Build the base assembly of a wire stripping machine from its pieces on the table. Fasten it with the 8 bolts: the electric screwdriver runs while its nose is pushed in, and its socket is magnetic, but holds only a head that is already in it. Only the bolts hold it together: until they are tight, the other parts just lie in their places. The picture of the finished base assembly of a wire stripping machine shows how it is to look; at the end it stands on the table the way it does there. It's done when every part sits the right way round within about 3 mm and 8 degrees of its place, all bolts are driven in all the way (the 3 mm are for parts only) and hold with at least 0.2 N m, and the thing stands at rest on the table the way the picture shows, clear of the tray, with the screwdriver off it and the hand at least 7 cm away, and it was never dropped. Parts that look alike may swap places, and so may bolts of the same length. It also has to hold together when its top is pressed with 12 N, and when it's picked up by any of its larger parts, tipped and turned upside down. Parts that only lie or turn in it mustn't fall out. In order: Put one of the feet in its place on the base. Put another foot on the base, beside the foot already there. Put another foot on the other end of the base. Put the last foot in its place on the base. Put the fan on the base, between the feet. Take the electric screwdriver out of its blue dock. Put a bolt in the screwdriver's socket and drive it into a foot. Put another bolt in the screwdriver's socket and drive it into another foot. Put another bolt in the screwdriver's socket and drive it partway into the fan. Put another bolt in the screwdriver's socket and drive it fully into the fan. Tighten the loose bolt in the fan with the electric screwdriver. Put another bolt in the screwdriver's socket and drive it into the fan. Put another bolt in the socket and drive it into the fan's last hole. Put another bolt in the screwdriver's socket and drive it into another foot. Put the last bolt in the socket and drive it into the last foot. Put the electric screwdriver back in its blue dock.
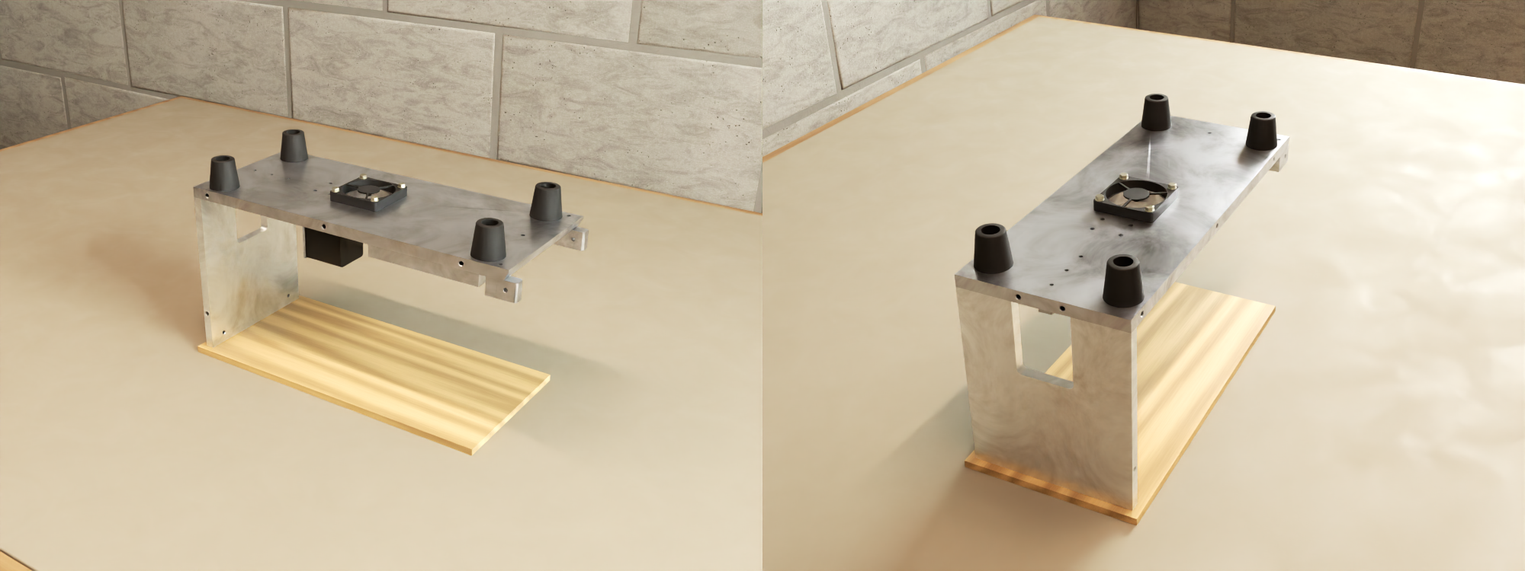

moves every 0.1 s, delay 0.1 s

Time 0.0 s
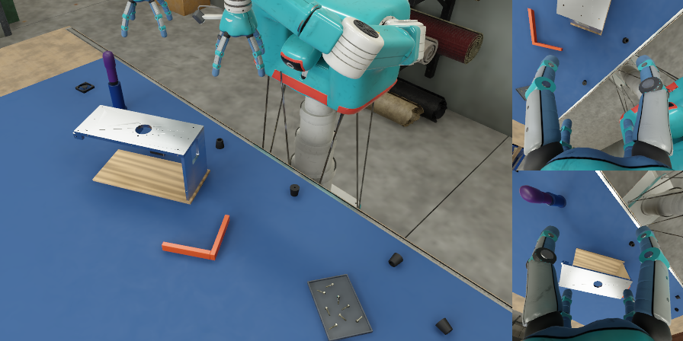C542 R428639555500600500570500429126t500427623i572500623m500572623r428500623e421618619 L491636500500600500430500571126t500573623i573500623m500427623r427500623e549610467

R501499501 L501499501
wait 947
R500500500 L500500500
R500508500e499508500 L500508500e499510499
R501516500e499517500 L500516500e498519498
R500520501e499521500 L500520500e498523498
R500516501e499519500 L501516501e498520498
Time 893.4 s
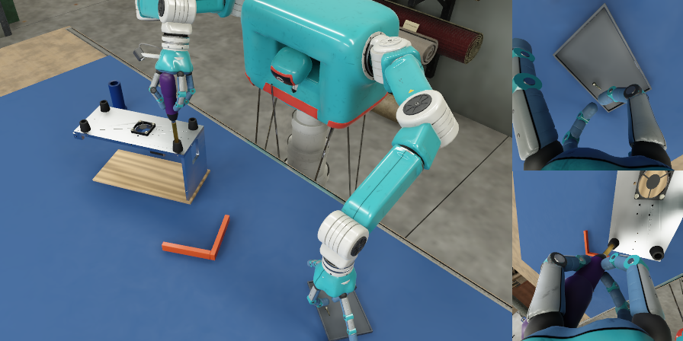C542 R453654481491591460585528545023t500478620i516500618m500514618r480500620e432628565 L540715389500600500594500535007t500510612i596500608m500490611r404500609e585635440

Rt500527482i479489487m497488493r531490478
R500504501i480489487m497488494r529489480
Rt500525484i480489487m497489494r530490479
Rt500525485i480489487m497489494r530490479e500492503
Ri480489487m497489494r531490478
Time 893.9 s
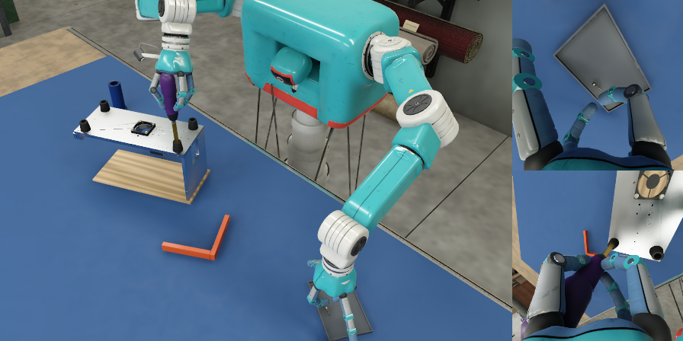C542 R453654481491591460585528545023t500477621i516500617m500514618r480500620e432626566 L540715389500600500594500535007t500510612i596500608m500490611r404500609e585635440

Rt500525484i480489487m497489494r531490478
Rt500526483i480489487m497489494r531490478
Ri480489487m497489494r531490478
Ri480489487m497489494r531490478
Rt500525484i480489487m497489494r531490478
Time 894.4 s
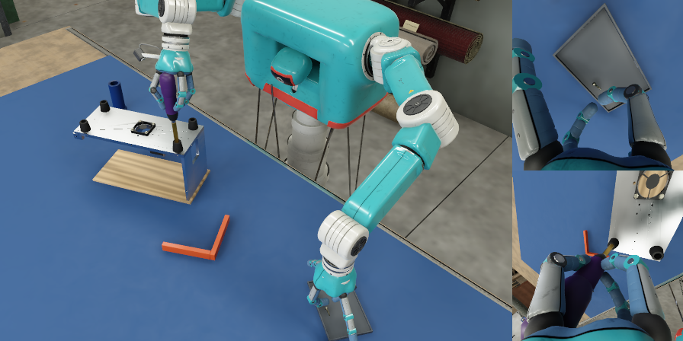C542 R453654481491591460585528545023t500477621i516500617m500514618r480500620e432625566 L540715389500600500594500535007t500510612i596500608m500490611r404500609e585635440

Ri480489487m497489494r531490478
Ri480489487m497489494r531490478
Rt500526483i480489487m497489494r531490478
Ri480489487m497489494r531490478
Ri480489487m497489494r531490478
Rt500525484i480489488m497489495r531490479
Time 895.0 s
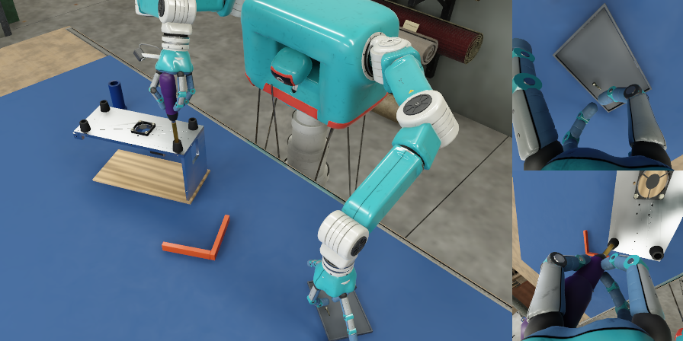C542 R453654481491591460585528545023t500477621i516500618m500514618r480500620e432625566 L540715389500600500594500535007t500510612i596500608m500490611r404500609e585635440

Ri480489488m497489495r531490478
Ri480489488m497489495r531490478
Ri480489488m497489495r531490478
Ri480489488m497489495r531490478
Ri480489488m497489495r531490478
Ri480489488m497489495r531490478
R500504500i480489488m497489495r531490478
Ri480489488m497490495r531490478
Ri480489488m497489495r531490478
Ri480489488m497490495r531490478
Ri480489488m496490495r531490478
Ri480489488m496490495r531490478
Ri480489488m496490495r531490478
Ri480489488m496490495r531490478
Ri480489488m496490495r531490478
Ri480489488m496490495r531490478
Ri480489488m496490495r531490478
Ri480489488m496490495r531490478
Ri480489488m496490495r531490478
Ri480489488m496490495r531490478
Ri480489488m496490495r531490478
Ri480489488m496490495r531490478
Ri481489488m496490495r531490478
Ri481489488m496490495r531490478
Ri481489488m496490495r531490478
Ri481489488m496490495r531490478
Ri481489488m496490495r531490478
Ri481489488m496490495r531490478
Ri481489488m496490495r531490478
Ri481489488m496490495r531490478
Ri481489488m496490495r531490478
Ri481489488m496490495r531490478
Ri481489488m496490495r531490478
Ri481489488m496490495r531490478
Ri481489488m496490495r531490478
Rt500526483i481489488m496490495r531490478
Ri481489488m496490495r531490478
Ri481489488m496490495r531490478
Rt500525484i481489488m496490495r531490478
Ri481489488m496490495r531490478
Ri481489488m496490495r531490478
Rt500526483i481489488m496490495r531490478
Ri481489488m496490495r531490478
Ri481489488m496490495r531490478
Rt500525484i481489488m496490495r531490478
Ri481489488m496490495r531490478
Ri481489488m496490495r531490478
Rt500526483i481489488m496490495r531490478
Ri481489488m496490495r531490478
Ri481489488m496490495r531490478
Rt500525484i481489488m496490495r531490478
Ri481489488m496490495r531490478
Ri481489488m496490495r531490478
R500503500t499526483i481489488m496490495r531490478 L500500500
R500502500i481489488m496490495r531490478 L500503500
R500498500i481489488m496490495r531490478 L501507500
R500493500i481489488m496490495r531490478 L502510500
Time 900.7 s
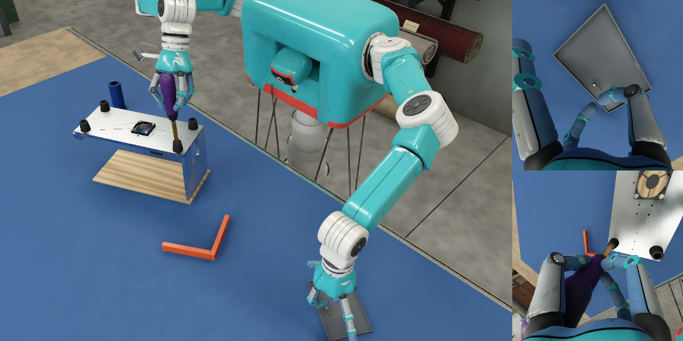C542 R453654481491592461585528545023t500477621i516500618m500514618r480500620e432625566 L540717389500600500594500535007t500510612i596500608m500490611r404500609e584636440

R500488499i481489488m495490495r531490478 L501512500
R501480499i481489488m495490494r531490478 L500512500
R509474501500499500500i481489488m495490494r530490478 L501511500
R519476501500497500500i481489488m495490494r531490478 L502510501
R531482502499494501500i481489488m495490494r531490478 L502507501
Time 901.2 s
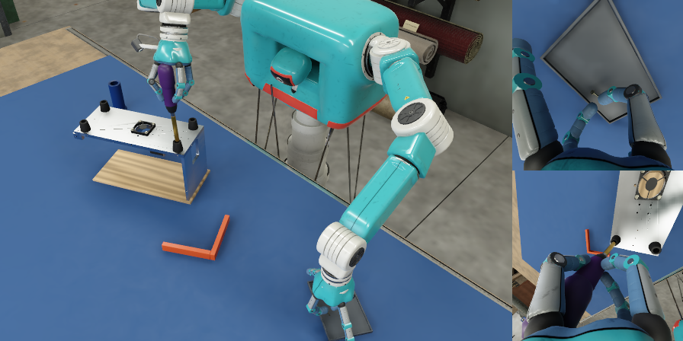C542 R455646480492592462584527547023t500477621i516500618m500514618r480500620e436619564 L540724389500600501594500535007t500510612i596500608m500490611r404500609e583640439

R541487503499492501500i481489488m495490495r530490479 L501505501
R547491503500490500500i481489488m495490495r530490479
R550493503500489500500i481489488m495490494r531490478 L501501500
R549492503500489500500i481489488m495490495r531490478 Lm500499501
R545490503500490500500i481489488m495490495r531490479 L501501501
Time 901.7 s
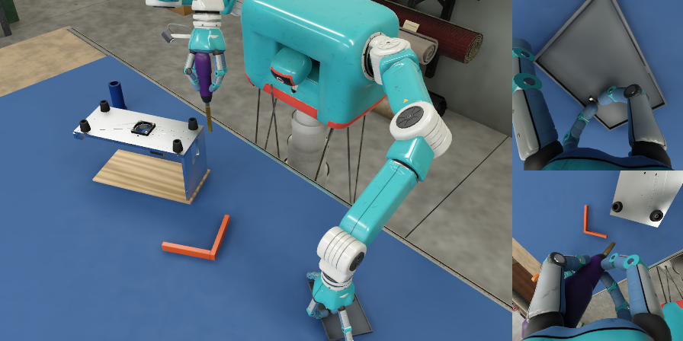C542 R479641481498592461575527561023t500477621i516500618m500514618r480500620e444615558 L540726389500600500594500535006t500510612i596500608m500491610r404500609e583641439

R535491503500493500500i481489488m495490495r530490479 Lm500498502
R523492502500496500500i481489488m495490495r531490478
R511494501i481489488m495490495r531490478 Lm500497503
R504496500i481489488m495490495r531490478
Ri481489488m495490495r531490478 Lm500496503
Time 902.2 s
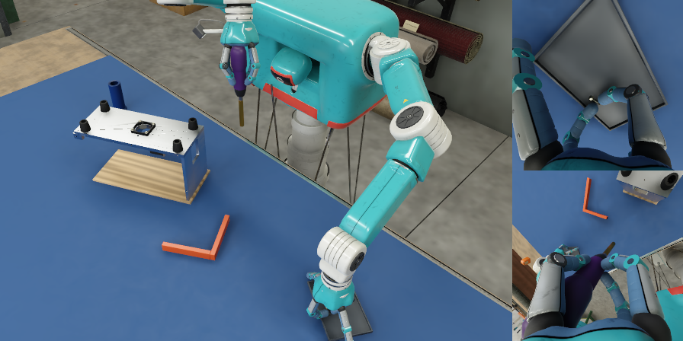C542 R493638482502592461569527567023t500477621i516500618m500514618r480500620e449613556 L540726389500600500594500535006t500510611i596500608m500491610r404500609e583641439

Ri481489488m495490495r531490478
Ri481489488m495490495r531490478 Lm500496504
Ri481489488m495490495r531490478 Lm500495504
Ri481489488m495490495r531490478
Ri481489488m495490494r531490478 Lt500498499m500498503
Ri481489488m495490494r531490478 Lt500495500m500503502
R501497501i481489488m495490495r531490478 Lt500495500m500504501
Ri481489488m495490495r531490478 Lt500495500m500504501
Ri481489488m495490495r531490478 Lt500499499m500501500
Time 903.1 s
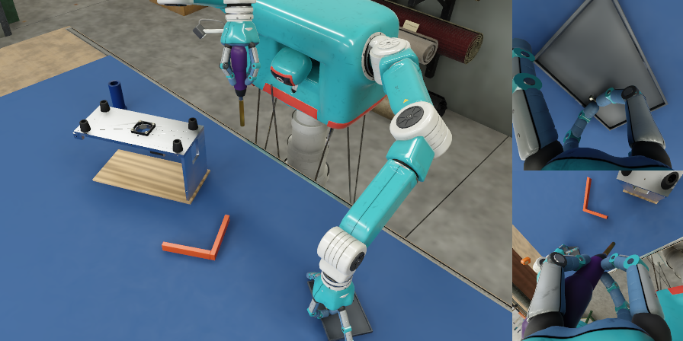C542 R492638481502592461569527567023t500477621i516500618m500514618r480500620e449613556 L540726389500600500594500535000t500506611i596500608m500494611r404500609e583641439

Ri481489489m495490495r531490478 Lt500497497i498500502m500504496r502500502
Ri481489489m495490495r531490478 Li497500503m500505496r504500503
Ri481489488m495490495r531490478 Lt500496497i496500503m500506496r505500504
Ri481489488m495490495r531490478 Lt500495497i495500504r505500504
Ri481489488m495490494r531490478 Li495500504m500507496r505500504
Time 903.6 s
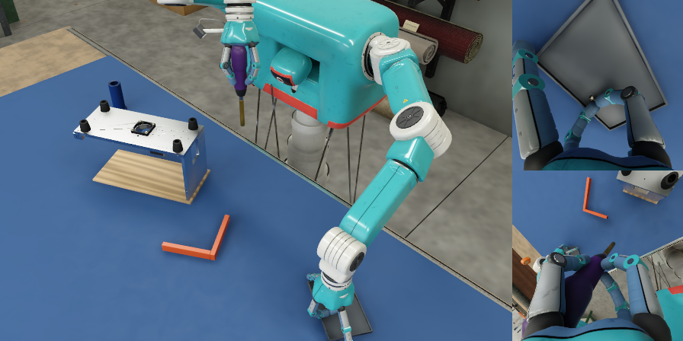C542 R493638482502592461569527567023t500477621i516500618m500514618r480500620e449613556 L540726389500600500594500535000t500506611i593500611m500494610r408500612e583641439

Ri481489488m495490494r531490478 L501501500t500494496i495500504m500508495r505500504
Ri481489488m495490494r531490478 Li495500504m500509494r506500504
Ri481489488m495490495r531490478 Lt500494495m500509493r506500504
Ri481489488m495490495r531490478 Li495500504
Ri481489488m495490495r531490478 Lr506500504
Ri481489488m495490495r531490478
Ri482489488m495490495r531490478 L501500500
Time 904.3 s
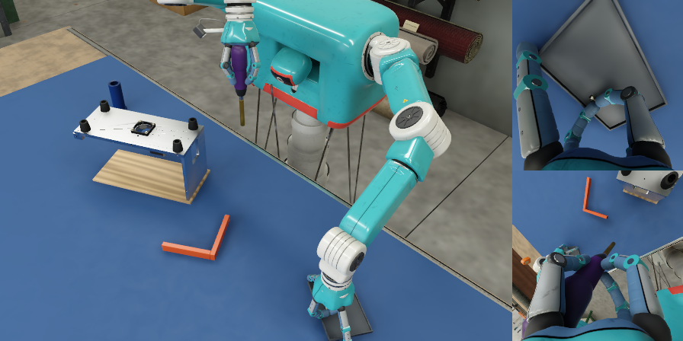C542 R493638482502592461569527567023t500477621i516500618m500514618r480500620e449613556 L540726389500600500594500535000t500506611i592500612m500494610r413500616e583642439

Ri482489488m495490495r531490478 L501497501
Ri482489488m495490495r531490478 L501493501
Ri482489489m495490495r531490478 L502487501i495500504r506500503
Ri482489489m495490495r531490478 L502480500i495500504r504500502
Rt499526483i482489489m495490495r531490478 L501480501i494500504r504500502
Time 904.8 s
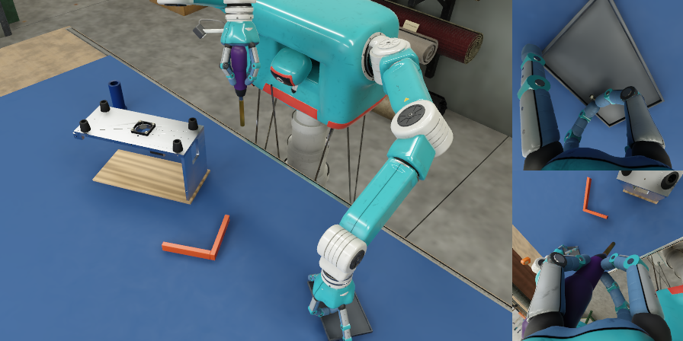C542 R493638481502592461569527567023t500477621i516500618m500514618r480500620e449613556 L541722389500600500594500535000t500506611i588500615m500494610r419500619e584638439

Rt499526483i482489489m495490495r531490478 L500483501i497500502r505500502
Rt499526483i482489489m495490495r531490478 L501490500
Rt499526483i482489489m495490495r531490478 L501495500i499500501
Rt499526483i482489489m495490495r531490478
Rt499526483i482489489m495490495r531490478
